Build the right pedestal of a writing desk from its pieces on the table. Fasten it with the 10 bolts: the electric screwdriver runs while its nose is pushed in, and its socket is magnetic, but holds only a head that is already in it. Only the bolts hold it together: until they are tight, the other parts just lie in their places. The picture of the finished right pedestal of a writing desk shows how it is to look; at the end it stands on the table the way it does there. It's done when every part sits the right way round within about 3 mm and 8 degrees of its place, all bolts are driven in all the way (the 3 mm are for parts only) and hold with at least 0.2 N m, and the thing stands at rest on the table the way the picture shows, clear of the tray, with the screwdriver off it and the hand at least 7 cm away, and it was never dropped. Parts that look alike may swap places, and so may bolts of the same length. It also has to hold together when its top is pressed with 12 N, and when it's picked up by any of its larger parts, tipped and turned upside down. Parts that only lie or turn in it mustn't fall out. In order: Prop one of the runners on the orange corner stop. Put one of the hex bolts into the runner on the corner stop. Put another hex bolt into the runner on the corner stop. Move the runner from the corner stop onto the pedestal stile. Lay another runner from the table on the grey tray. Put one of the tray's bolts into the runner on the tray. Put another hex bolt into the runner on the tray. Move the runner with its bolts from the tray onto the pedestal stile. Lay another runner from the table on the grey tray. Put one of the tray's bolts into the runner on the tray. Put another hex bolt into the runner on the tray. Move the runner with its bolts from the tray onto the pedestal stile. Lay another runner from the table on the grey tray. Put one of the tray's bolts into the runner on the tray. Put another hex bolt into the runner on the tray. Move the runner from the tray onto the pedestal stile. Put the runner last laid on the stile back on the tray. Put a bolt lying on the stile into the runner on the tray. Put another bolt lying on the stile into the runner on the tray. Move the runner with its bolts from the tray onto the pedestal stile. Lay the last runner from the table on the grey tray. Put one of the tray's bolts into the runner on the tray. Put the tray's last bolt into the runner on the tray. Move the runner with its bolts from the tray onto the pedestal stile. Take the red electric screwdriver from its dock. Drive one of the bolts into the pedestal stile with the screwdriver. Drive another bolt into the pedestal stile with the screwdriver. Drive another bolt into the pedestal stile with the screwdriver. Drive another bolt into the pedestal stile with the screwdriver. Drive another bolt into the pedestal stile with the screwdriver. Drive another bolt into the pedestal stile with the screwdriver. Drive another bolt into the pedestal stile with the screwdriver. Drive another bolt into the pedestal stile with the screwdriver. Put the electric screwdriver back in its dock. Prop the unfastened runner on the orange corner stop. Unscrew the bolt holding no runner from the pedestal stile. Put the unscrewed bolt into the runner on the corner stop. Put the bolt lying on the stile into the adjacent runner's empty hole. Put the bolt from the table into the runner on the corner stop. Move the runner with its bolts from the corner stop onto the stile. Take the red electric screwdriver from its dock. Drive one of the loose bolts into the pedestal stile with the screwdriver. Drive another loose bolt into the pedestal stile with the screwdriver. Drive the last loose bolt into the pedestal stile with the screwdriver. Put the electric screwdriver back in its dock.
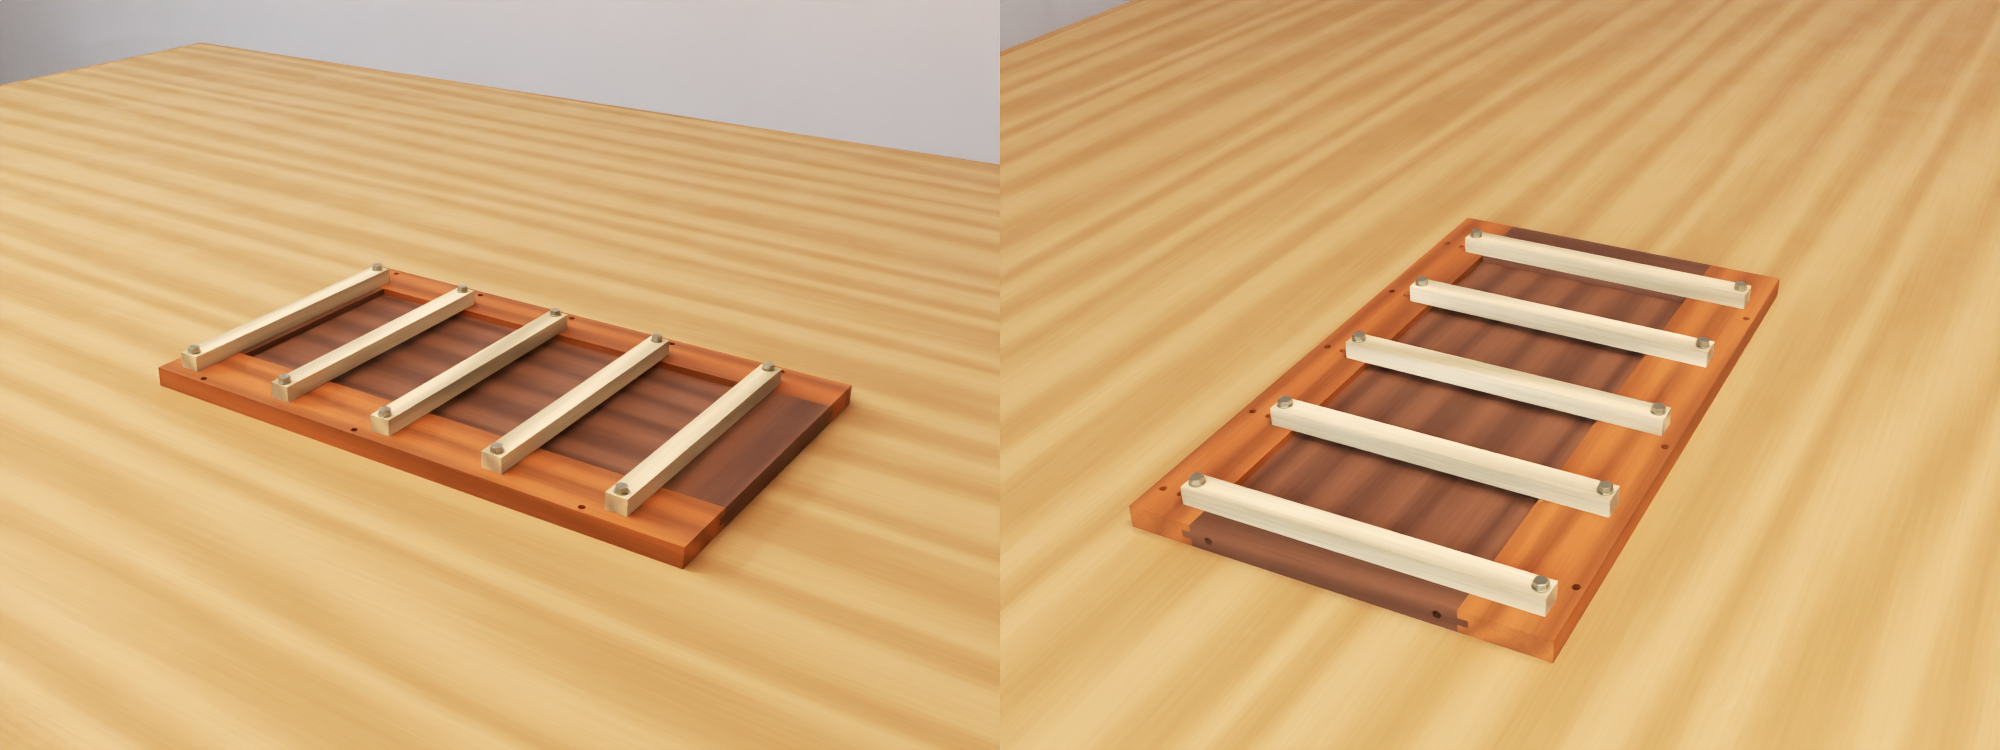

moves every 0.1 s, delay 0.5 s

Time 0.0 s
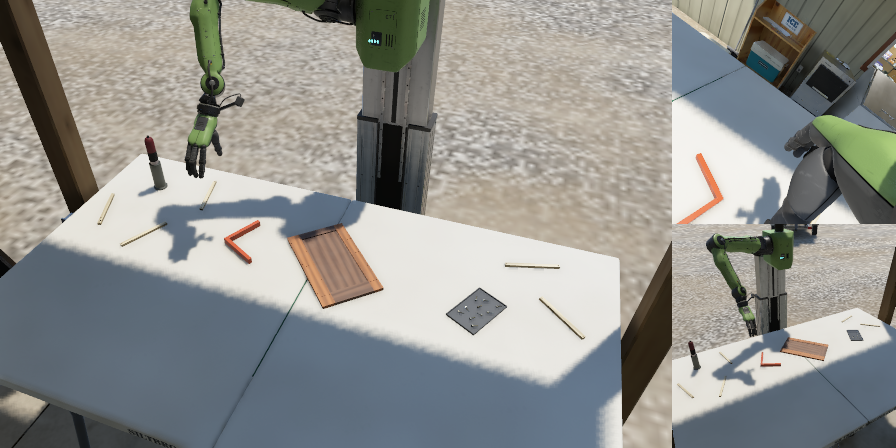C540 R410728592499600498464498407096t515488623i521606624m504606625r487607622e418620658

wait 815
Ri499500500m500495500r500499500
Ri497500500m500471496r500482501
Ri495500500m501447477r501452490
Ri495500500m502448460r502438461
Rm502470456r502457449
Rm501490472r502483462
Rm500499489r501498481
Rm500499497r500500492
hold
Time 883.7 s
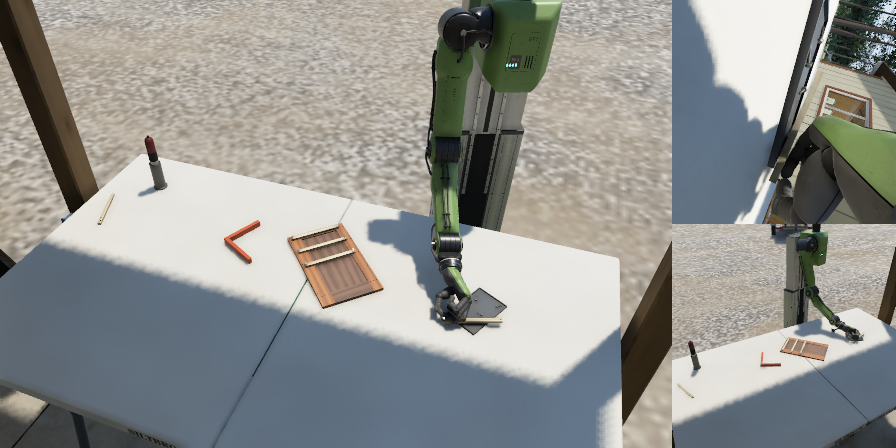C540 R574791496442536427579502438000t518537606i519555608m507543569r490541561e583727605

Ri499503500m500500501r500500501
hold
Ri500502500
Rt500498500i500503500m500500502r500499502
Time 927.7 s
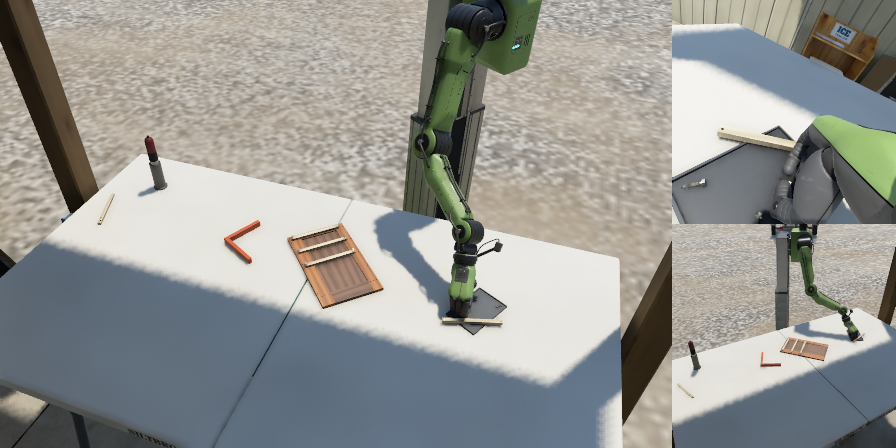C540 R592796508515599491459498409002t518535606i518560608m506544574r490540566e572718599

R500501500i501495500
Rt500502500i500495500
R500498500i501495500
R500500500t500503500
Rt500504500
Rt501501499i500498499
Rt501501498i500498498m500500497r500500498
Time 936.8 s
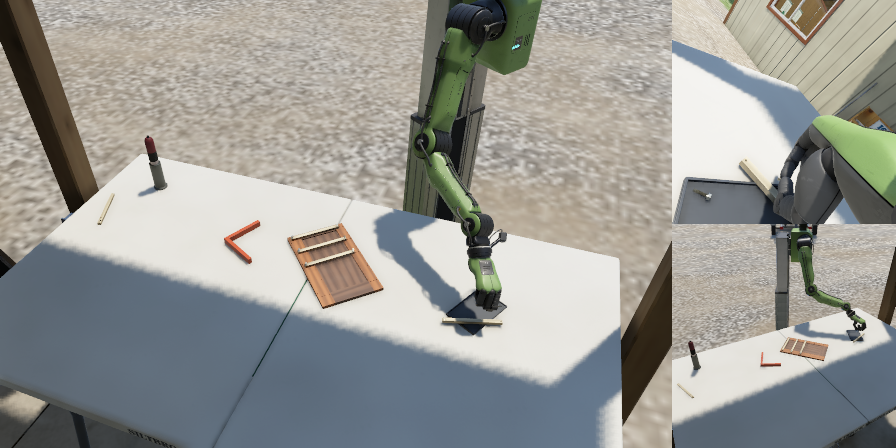C540 R601783499490596474522477405000t517539606i519552608m506544568r490541561e572718598

R505496496496492506500
R504497498497495504500
R502499499498497502500
hold
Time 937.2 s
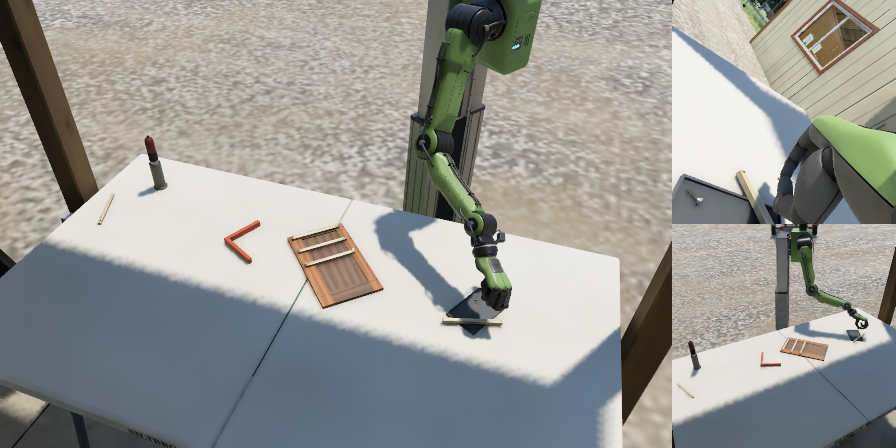C540 R604780496483591463543473414000t517539606i519552608m506544568r490541561e574718598

hold
hold
hold
hold
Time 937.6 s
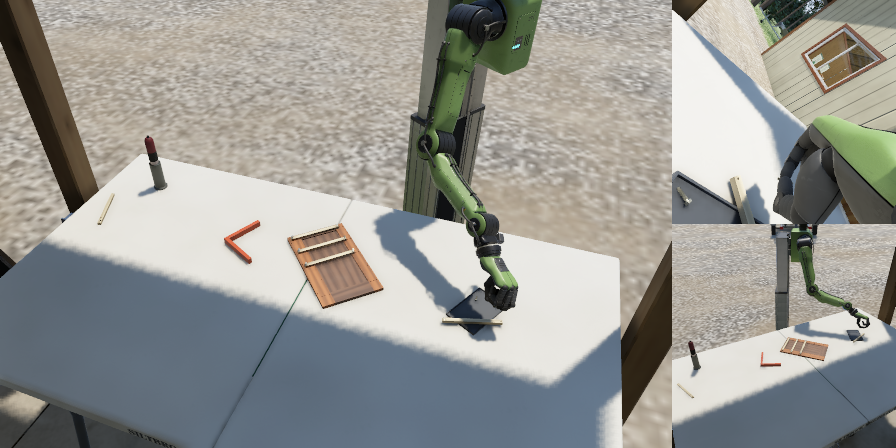C540 R606778494480588457552473419000t517539606i519552608m506544568r490541561e574718598

B502500498
R497499501 B504500494
R493500500501501500500 B507500490
R490500500501502500500 B510500487
R490500501 B512500484
R492500501500501500500 B513500481
R493500501500501500500 B514500480
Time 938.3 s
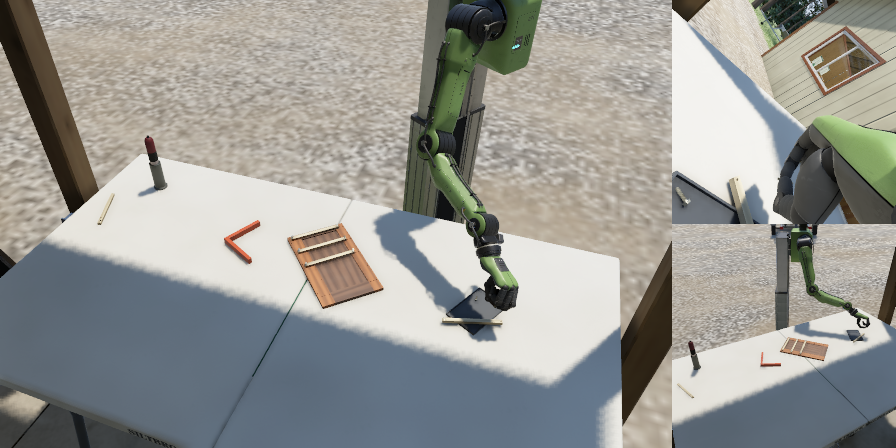C540 R606778494480588457552472419000t517539606i519552608m506544568r490541561e574718597

R495500501 B515500480
R498500500 B515500481
B513500482
R502500499 B512500484
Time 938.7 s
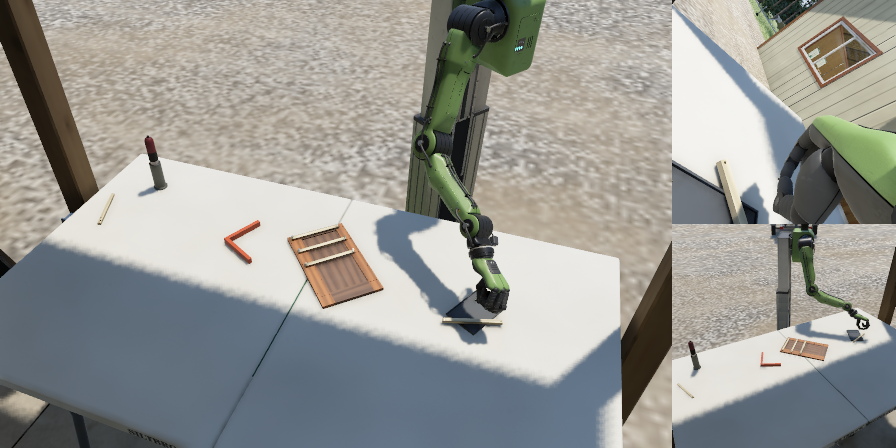C540 R597778491477588459547473416000t517539606i519552608m506544568r490541561e571718596

R504499500 B510500487
R507499499500499500500 B508500491
R508500498 B505500494
R509500498500498500500
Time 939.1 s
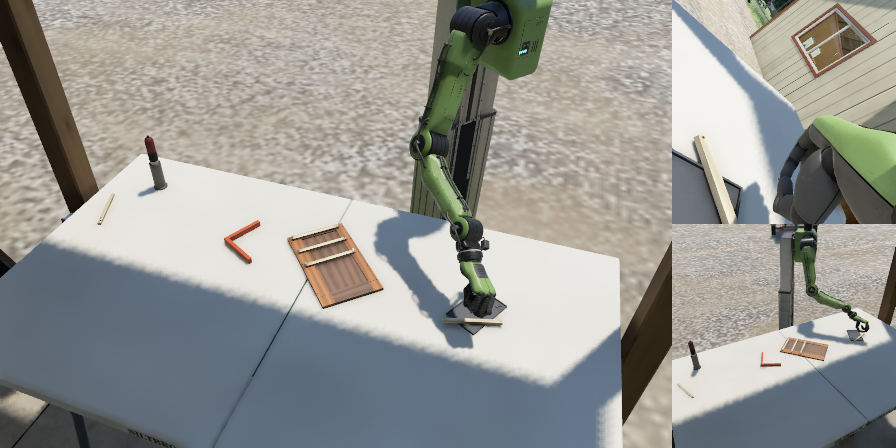C540 R588778488475588460542473413000t517539606i519552608m506544568r490541561e569717594

R510500499
R509499499500499500500
R505499499
R503500499
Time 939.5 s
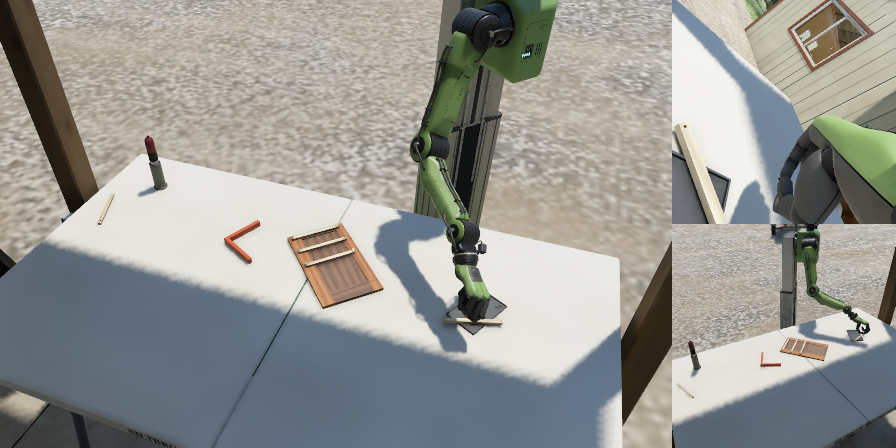C540 R586778485474588461539473412000t517539606i519552608m506544568r490541561e570718592

Rt500502499
hold
R499500501
hold
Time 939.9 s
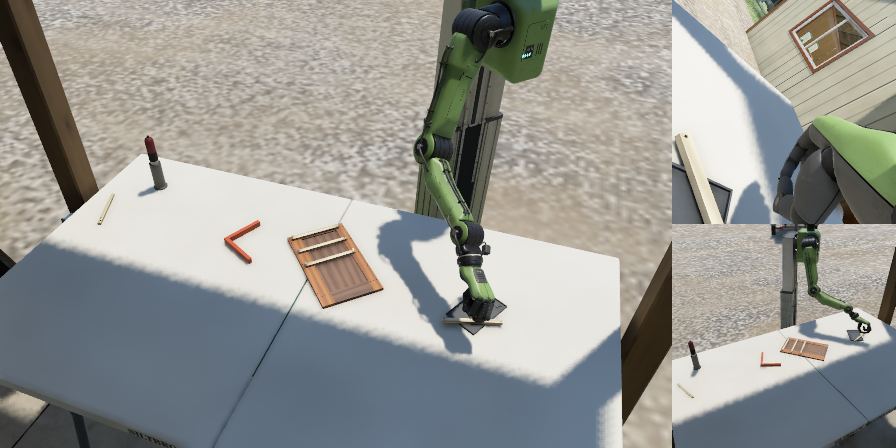C540 R589778484474588461540473413000t517539606i519552608m506544568r490541561e572718591

hold
hold
hold
R502501501500498502500
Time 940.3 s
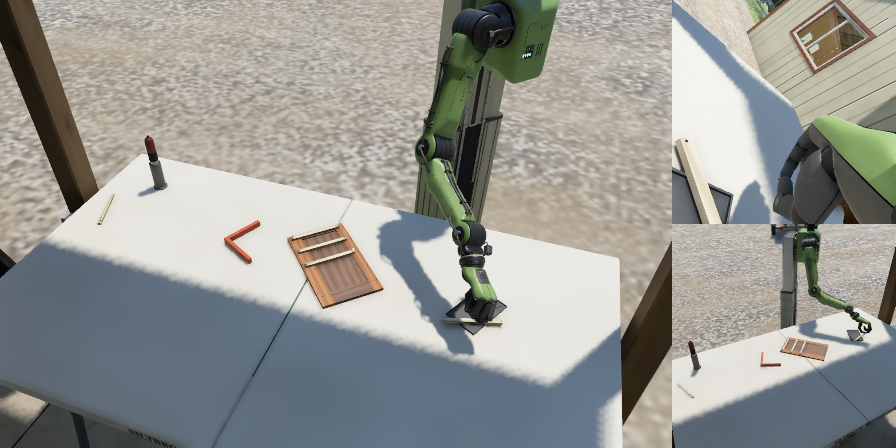C540 R589778484474588461541473413000t517539606i519552608m506544568r490541561e573718591

R504502502500496504500
R507504504500494506500
R510505505499491508500
R513506505499489511500
R514506505499488512500
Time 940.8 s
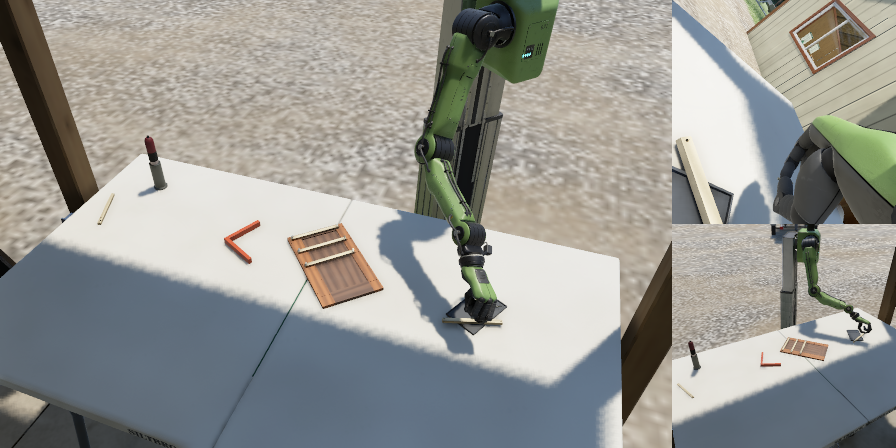C540 R590778484473588460542474413000t517539606i519552608m506544568r490541561e573718591

R515506505499488512500
R514506507499488513500
R514507507499488513500
R514507507498488512500
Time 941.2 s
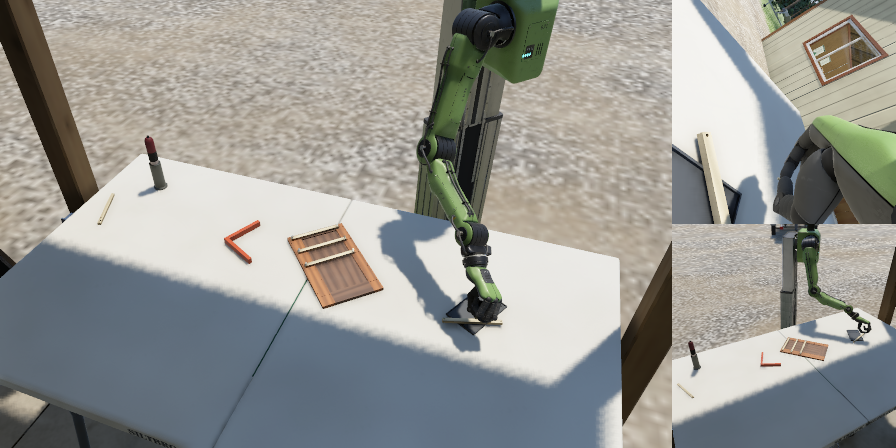C540 R593781486468584456555479419000t517539606i519552608m506544568r490541561e575720593

R515507507498487512500
R516508507498487512500
R516507506498488512500
R516506506498488512500
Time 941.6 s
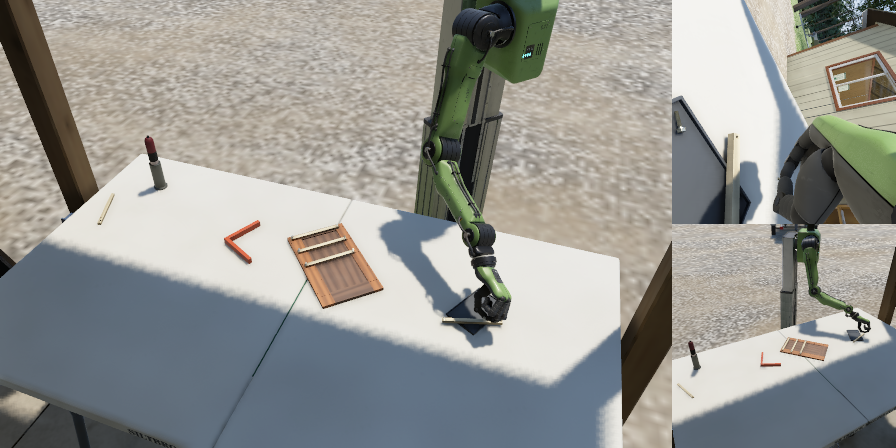C540 R599783488461576448572490432000t517539606i519552608m506544568r490541561e579722595

R515506506498488512500
R513507506498489511500
R510505505499492509500
R507504503499495506500
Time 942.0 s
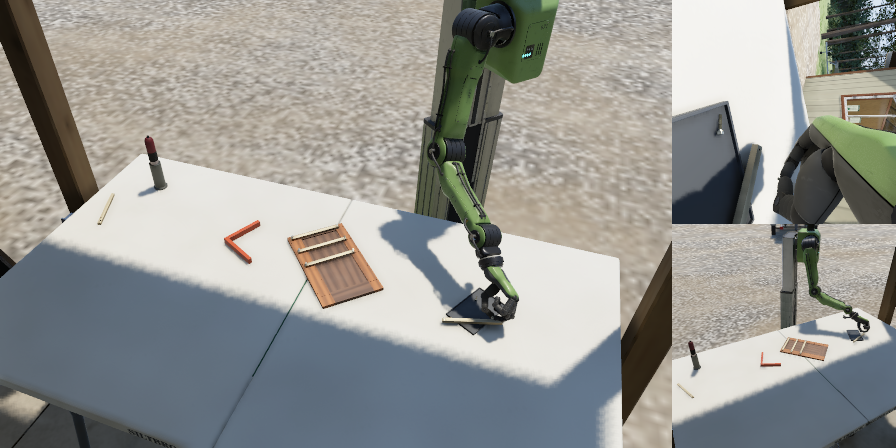C540 R606786491459567438584502447000t517539606i519552608m506544568r490541561e583723597

R504502501499497503500
R502501501500499501500
hold
hold
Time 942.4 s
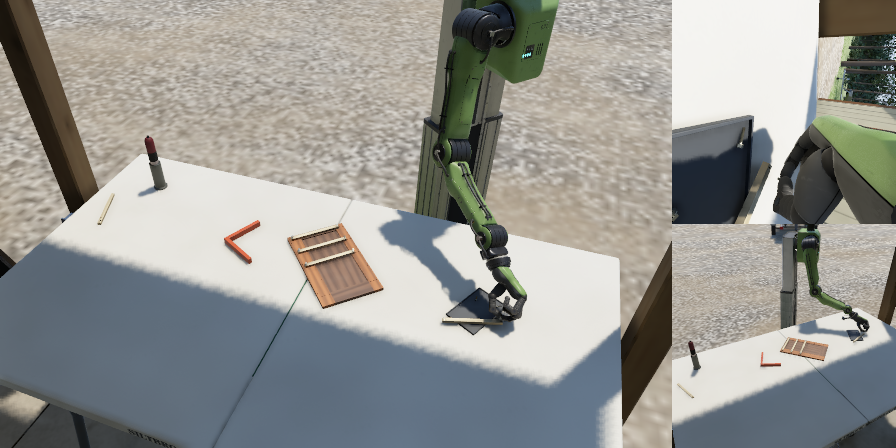C540 R611788493459558430590516460000t517539606i519552608m506544568r490541561e587725598

hold
hold
hold
hold
hold
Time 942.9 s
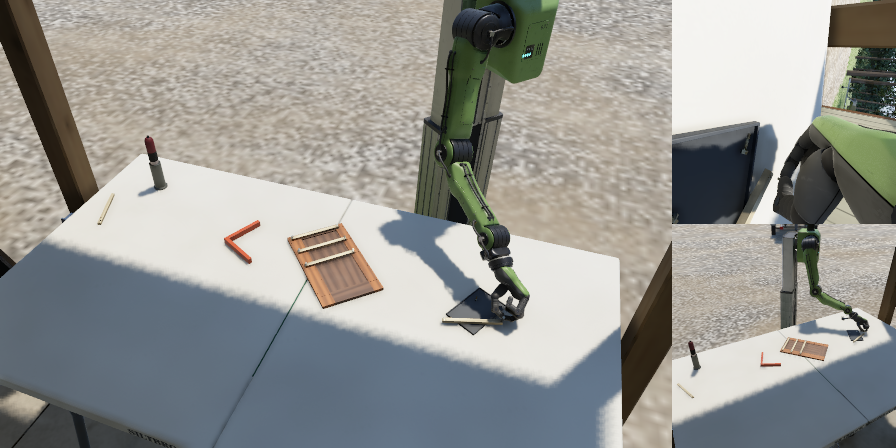C540 R612789493459557429591518463000t517539606i519552608m506544568r490541561e588725598

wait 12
R499502500
R499504500
R500504501500500499500
R501503501
hold
R500501500
R500501500
R500501499
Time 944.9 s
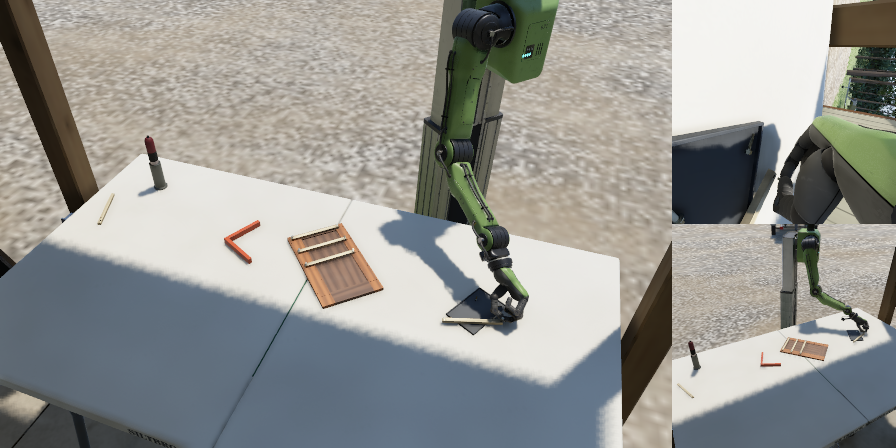C540 R612790493459557429591518462000t517539606i519552608m506544568r490541561e588725598

R500501499500500500500
hold
hold
R500500499
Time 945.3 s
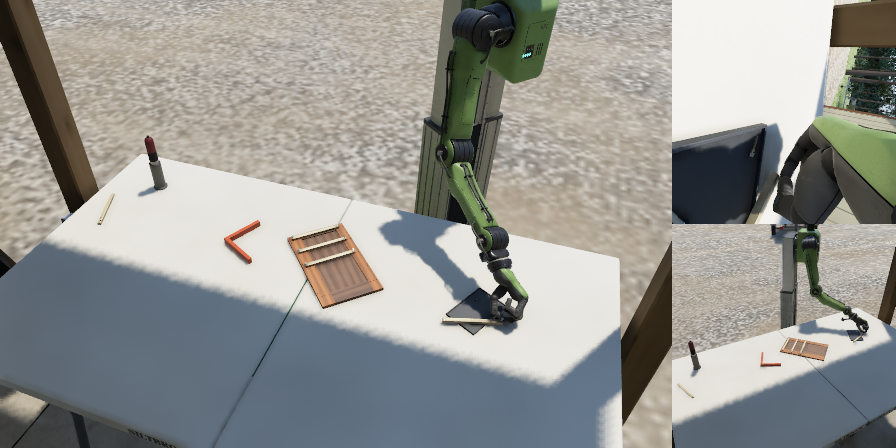C540 R612791494459557429591517462000t517539606i519552608m506544568r490541561e589725598

hold
hold
hold
hold
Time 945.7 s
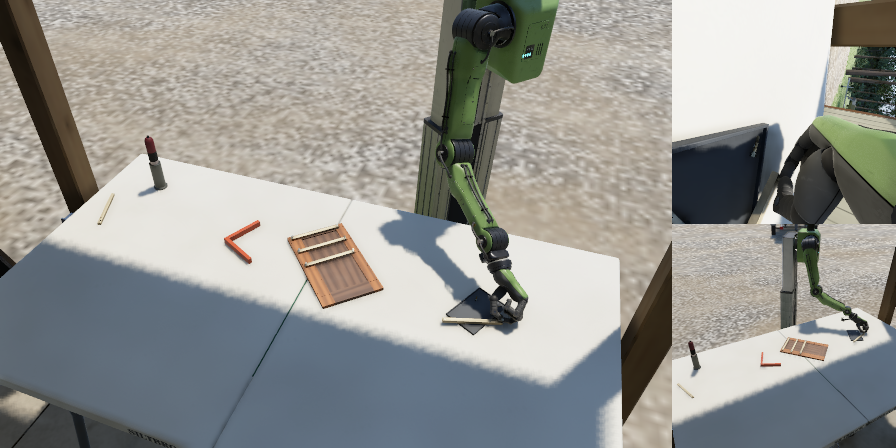C540 R612791493459557429591517462000t517539606i519552608m506544568r490541561e589725597

hold
hold
hold
hold
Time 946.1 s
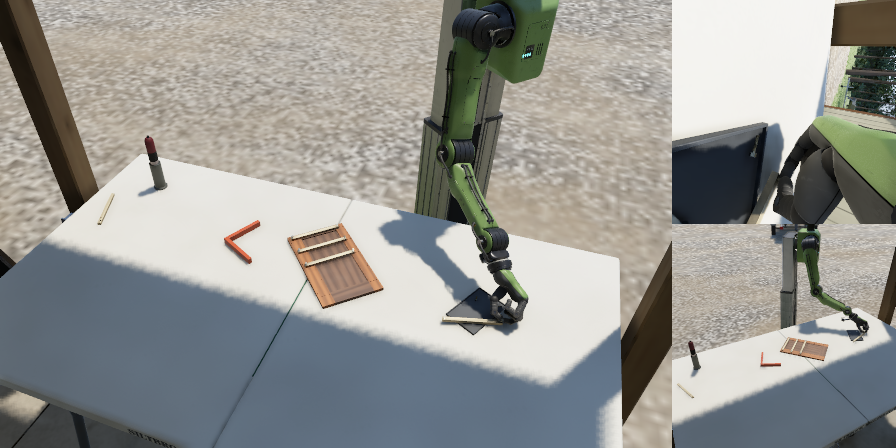C540 R612791493459557429591517462000t517539606i519552608m506544568r490541561e589724597

hold
hold
hold
hold
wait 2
